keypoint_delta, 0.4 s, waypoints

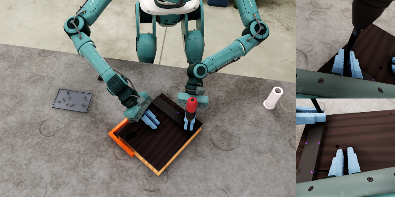R 29 1004 530, 64 67 -38, -50 -1 -86, 11. L 155 995 514, -15 52 -84, -98 3 19, 10. Base. Camera 1830, 0 84 54, 100 0 0

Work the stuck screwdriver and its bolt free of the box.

R501513500498505508494506500 L496504499518501497499502503 B500500500
